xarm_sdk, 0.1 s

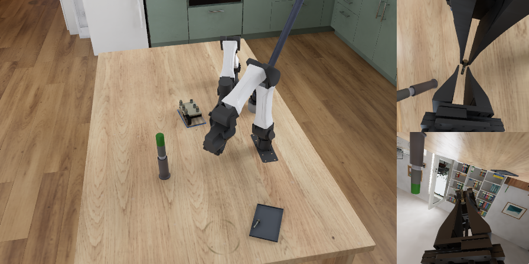R 283 313 125, 36 92 -17, -84 24 -48, 13. L 293 337 122, 27 -55 -79, -84 27 -47, 17. Camera 510 1535 1064, -11 -79 -60, -99 16 -4
right.set_servo_cartesian([283.0, 312.7, 124.9, -109.3, 59.5, -38.3])
right.set_gripper_position(152)
left.set_servo_cartesian([293.2, 337.3, 122.0, -149.2, -22.8, -120.5])
left.set_gripper_position(198)

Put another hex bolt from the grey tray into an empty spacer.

right.set_servo_cartesian([282.8, 312.7, 125.0, -109.3, 59.5, -38.4])
right.set_gripper_position(115)
left.set_servo_cartesian([292.6, 337.8, 122.3, -149.1, -22.7, -120.7])
left.set_gripper_position(195)
